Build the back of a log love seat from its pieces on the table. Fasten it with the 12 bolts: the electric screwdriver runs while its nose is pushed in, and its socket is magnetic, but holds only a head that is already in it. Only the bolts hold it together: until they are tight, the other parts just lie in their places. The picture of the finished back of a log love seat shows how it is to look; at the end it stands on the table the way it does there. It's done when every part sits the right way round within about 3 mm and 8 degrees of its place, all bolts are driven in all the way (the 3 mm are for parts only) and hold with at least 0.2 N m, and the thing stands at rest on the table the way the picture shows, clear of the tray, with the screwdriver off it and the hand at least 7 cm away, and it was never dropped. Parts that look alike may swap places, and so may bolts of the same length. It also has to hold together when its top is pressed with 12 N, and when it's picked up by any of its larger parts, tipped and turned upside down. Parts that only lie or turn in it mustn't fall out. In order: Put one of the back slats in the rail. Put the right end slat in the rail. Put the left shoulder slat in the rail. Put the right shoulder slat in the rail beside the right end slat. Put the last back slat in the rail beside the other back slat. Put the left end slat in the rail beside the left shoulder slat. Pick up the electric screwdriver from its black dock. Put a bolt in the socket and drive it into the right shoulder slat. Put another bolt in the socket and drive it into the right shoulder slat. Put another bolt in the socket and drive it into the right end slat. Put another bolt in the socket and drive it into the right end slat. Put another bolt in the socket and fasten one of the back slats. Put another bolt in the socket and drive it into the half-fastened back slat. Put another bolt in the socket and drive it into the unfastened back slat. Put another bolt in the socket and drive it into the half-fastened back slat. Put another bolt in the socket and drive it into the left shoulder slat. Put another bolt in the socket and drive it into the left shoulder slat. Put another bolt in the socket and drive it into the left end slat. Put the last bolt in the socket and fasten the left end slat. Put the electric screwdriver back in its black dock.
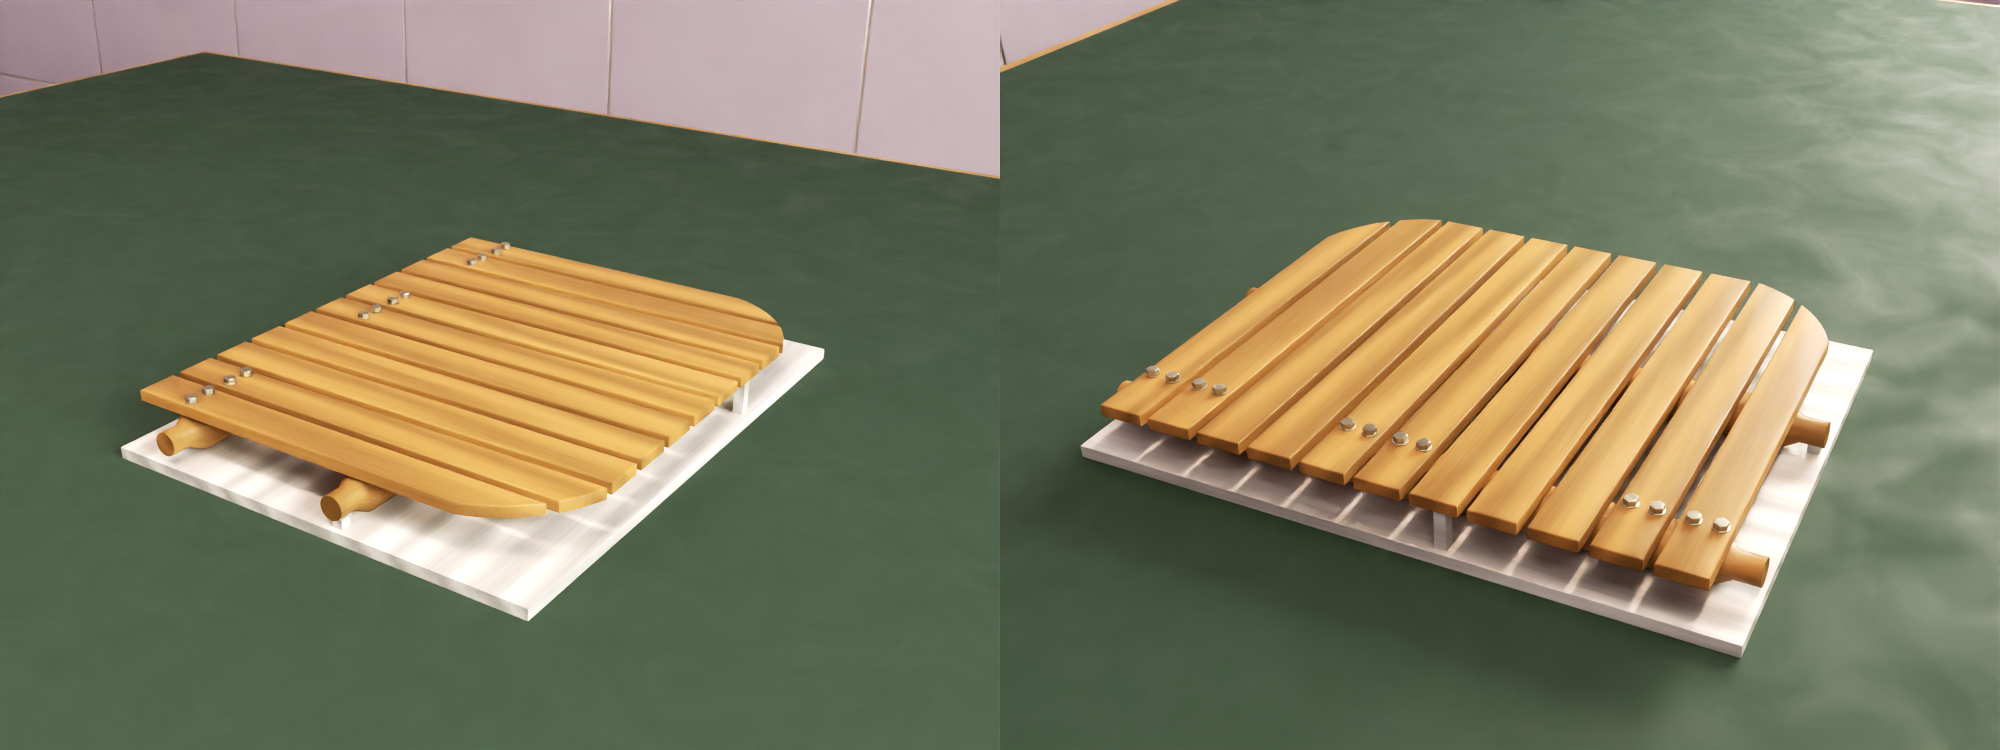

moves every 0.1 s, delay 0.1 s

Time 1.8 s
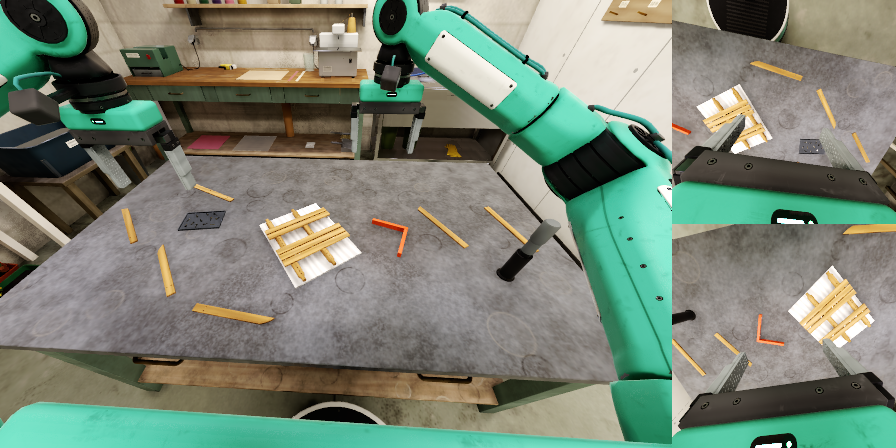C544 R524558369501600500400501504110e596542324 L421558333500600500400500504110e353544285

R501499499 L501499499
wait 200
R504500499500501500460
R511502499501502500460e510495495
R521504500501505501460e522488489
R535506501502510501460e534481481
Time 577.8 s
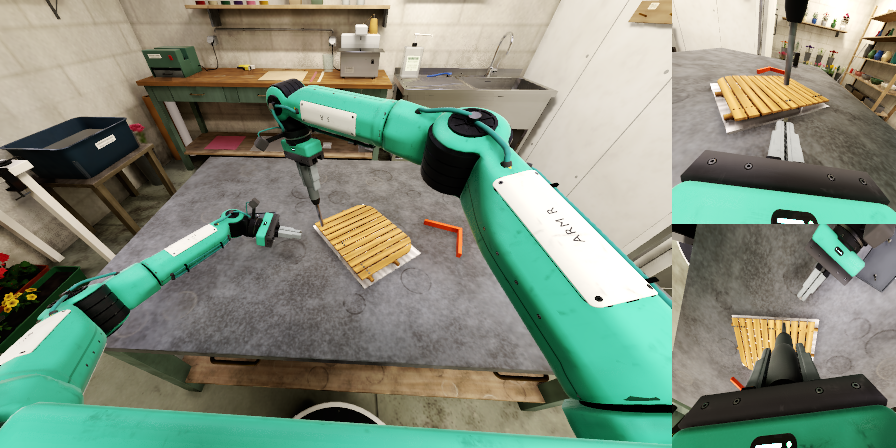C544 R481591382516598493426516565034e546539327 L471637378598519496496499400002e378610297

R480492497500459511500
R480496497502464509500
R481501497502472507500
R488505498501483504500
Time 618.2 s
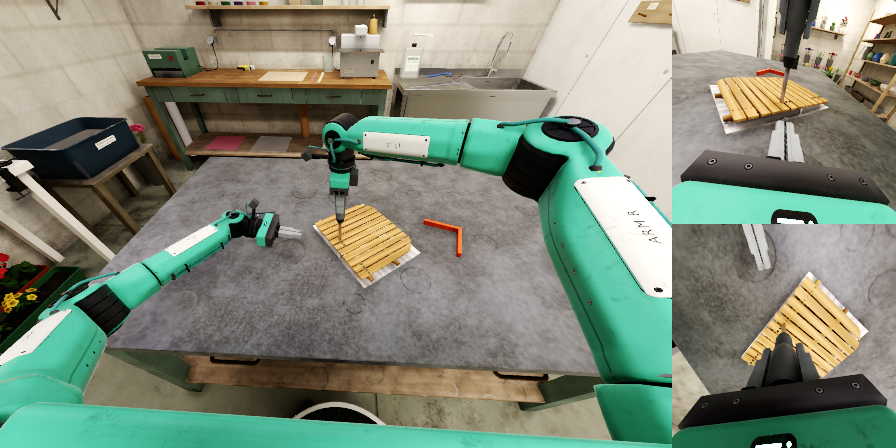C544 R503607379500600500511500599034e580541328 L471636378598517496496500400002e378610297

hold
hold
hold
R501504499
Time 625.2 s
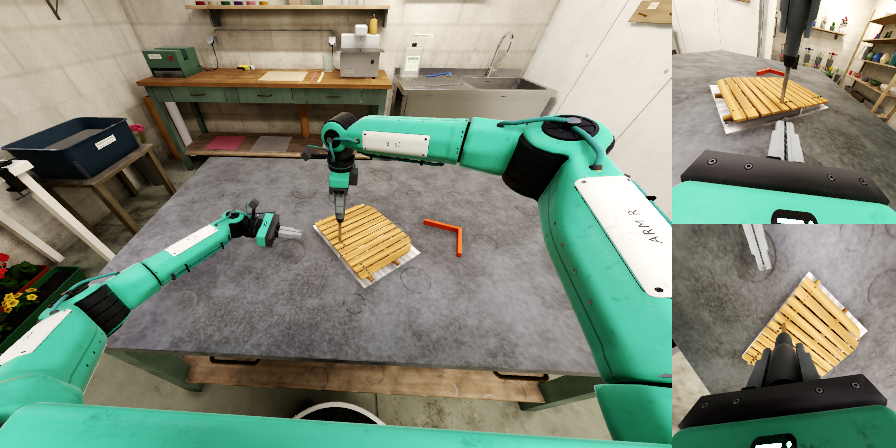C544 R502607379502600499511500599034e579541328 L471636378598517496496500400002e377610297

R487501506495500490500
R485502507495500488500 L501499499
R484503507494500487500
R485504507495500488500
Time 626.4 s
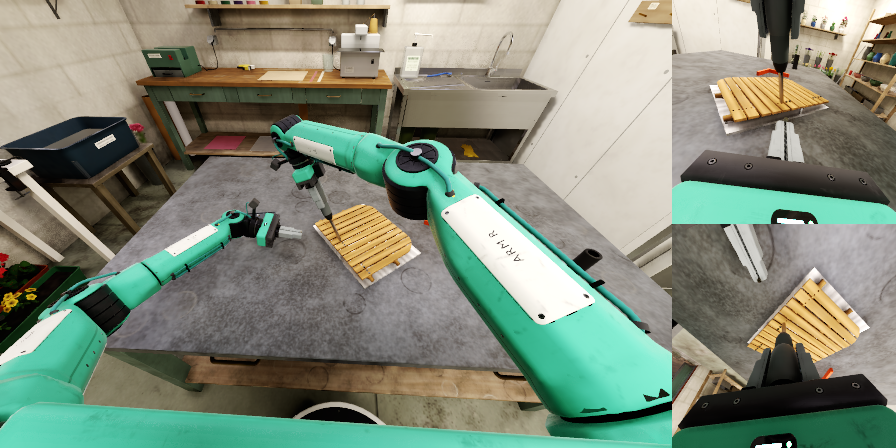C544 R490608384537591482514513598034e533549325 L471636378598517496496500400002e378610297

R497471498495480508500
R495472498493470512500
R492477497493464514500
R489483497493460515500
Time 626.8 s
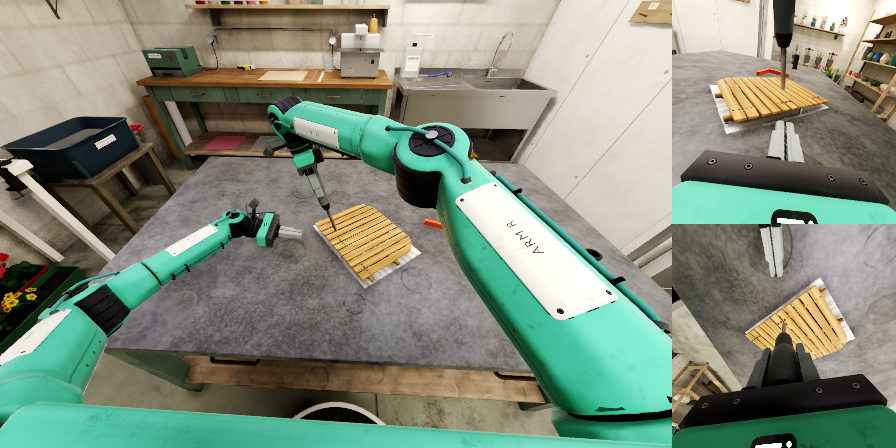C544 R488597385531594485487520597034e536543325 L471636378598517496496500400002e378610297

R487485496494458515500
R485488496496457515500
R484489495498457514500
R483491495500458512500
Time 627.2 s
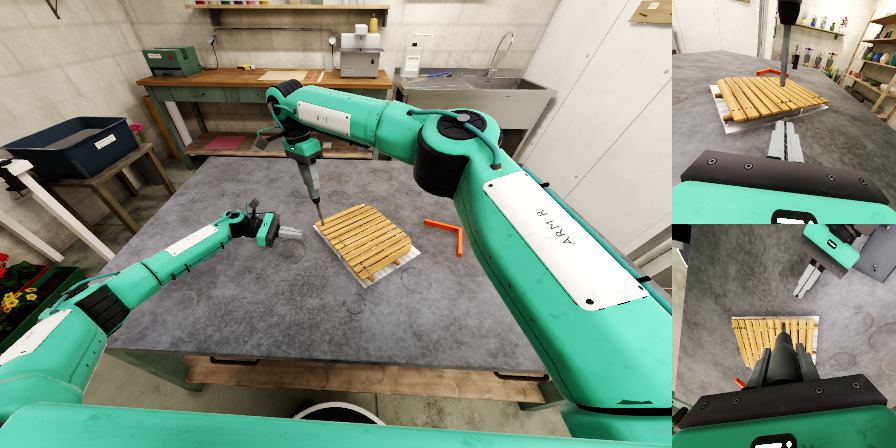C544 R482592384517598492430518569034e544539326 L471636378598517496496500400002e378610297

R481492495501459511500
R481496495501465509500e501501501
R483501495502473507500
R489505495502483504500
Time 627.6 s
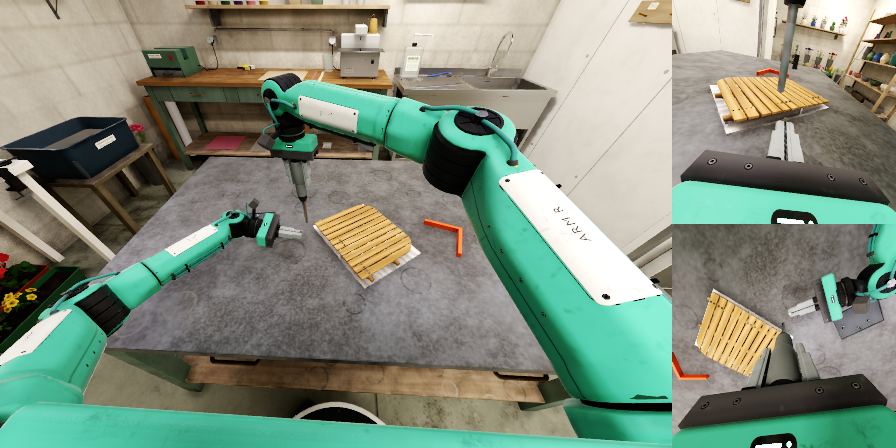C544 R473590382503600499401503514034e547540327 L471637378598517496496500400002e378611297

R496507497501493502500
R500504499
hold
R502499498
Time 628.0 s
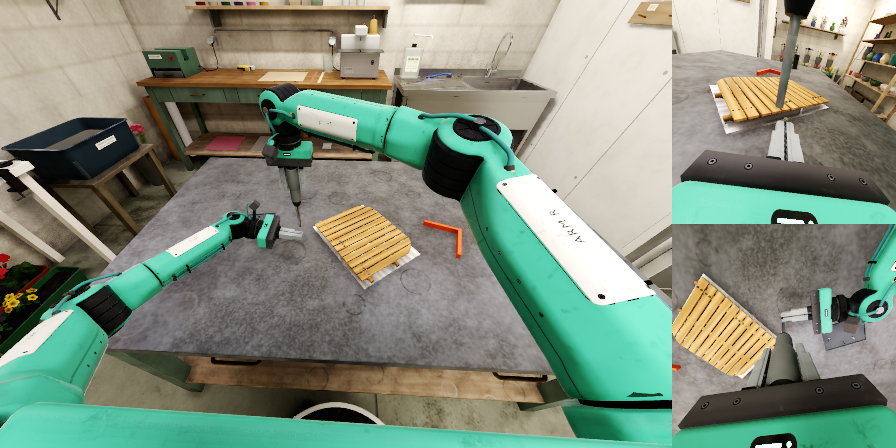C544 R470593381500600501400500504034e548541328 L471638378598517496496500400002e378611297

hold
hold
hold
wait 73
L500497501
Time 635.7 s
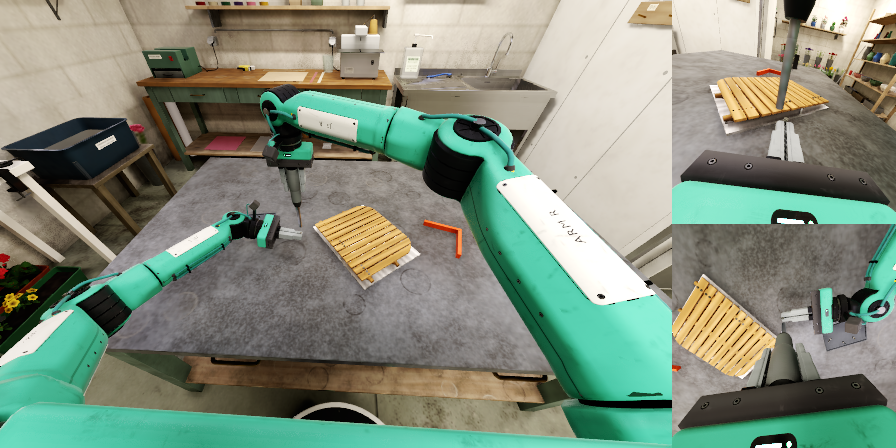C544 R470594381500600501400500504034e548541328 L471638378598517496496500400002e378611297

L500494503
L500492505
L500491506
L500492504
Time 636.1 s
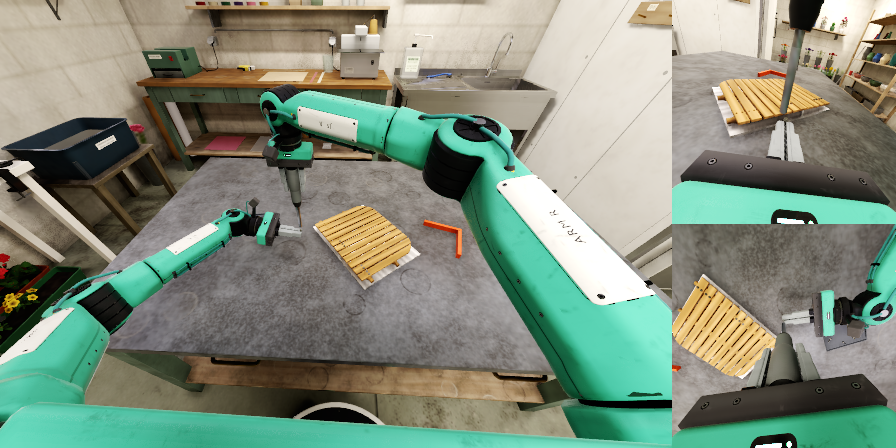C544 R470594381500600501400500504034e548541328 L471636380598517496496499400002e379610298

L501493501
L501495499
L500495498
L500496499
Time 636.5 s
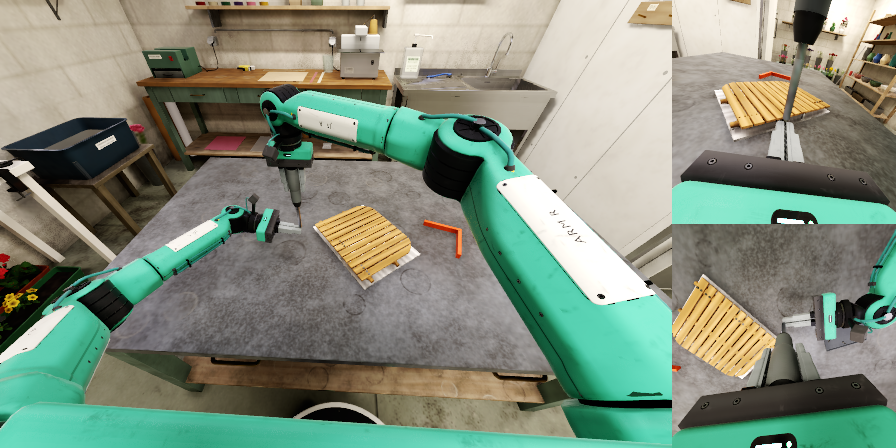C544 R470594381500600501400500504034e548541328 L471634381598517496496500400002e379609299

R501498499500501500500
R502498499500515499500
R502499499500534499500 L500499498
R501499499500547500500
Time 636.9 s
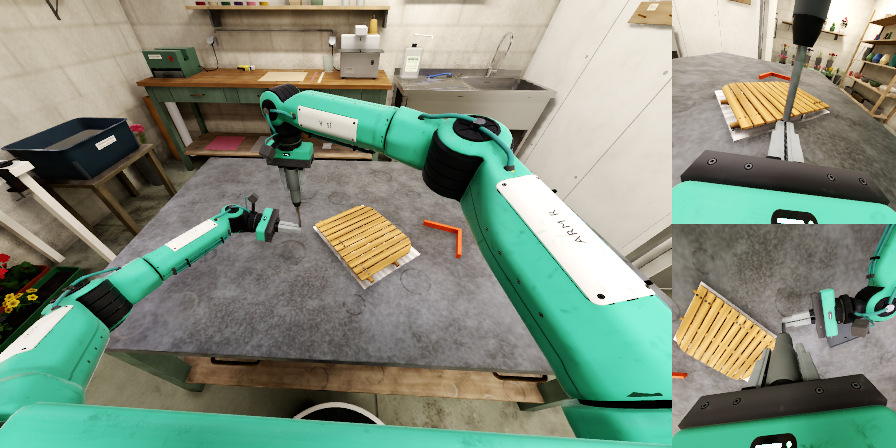C544 R470594381500600500402500519034e548541328 L471633381598517496496500400002e379609299

R501498499500553499500 L501498497
R501498499501554499500 L502498498
R501499498502554499500 L502498500
R501499499502554500500 L501498501
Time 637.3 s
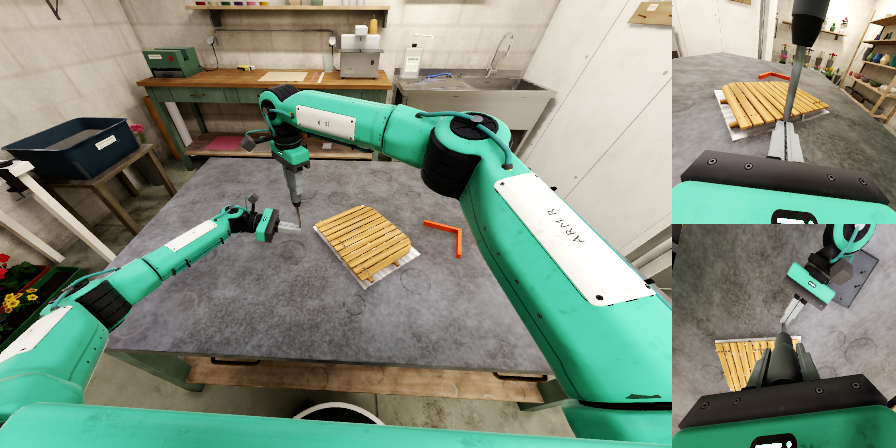C544 R470594381500600499442501582034e547540327 L471633381598517496496499400002e378609299

R500498499501555500500e495495497 L500498500
R500499499500555500500 L500498498
R500498499501553500500
R501498499501523500500
